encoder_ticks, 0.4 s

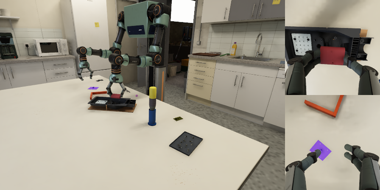R joints 13 8 88 16 -101 2, 486 -257 877, -1 13 -99, 100 -1 -1, 60, tips 0 -39 145, 12 38 147, -12 39 147. L joints 8 1 91 4 -98 -48, 469 234 857, 2 -6 -100, -66 75 -6, 54, tips 0 35 145, 12 -36 147, -12 -36 147. Torso joints 834. Base. Camera 954 1112 1221, -59 -73 -35, -78 63 0
2194,2139,3050,2226,897,2067,60,0,-39,145,12,38,147,-12,39,147,2142,2063,3084,2093,932,1501,54,0,35,145,12,-36,147,-12,-36,147,834,0,0,2048

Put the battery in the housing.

2129,2156,3126,2160,889,2058,60,0,-39,145,12,39,147,-12,39,147,2129,2061,3059,2067,970,1512,39,0,15,140,12,-19,144,-12,-19,144,834,0,0,2048
